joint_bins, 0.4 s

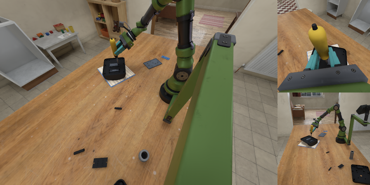R joints -8 16 -35 119 -81 -73 -116, 438 1 198, 55 61 -57, 81 -56 18, 34. Camera 16 436 537, 29 -51 -81, -87 -49 0

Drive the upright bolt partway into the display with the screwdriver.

129 130 128 129 130 127 125 3
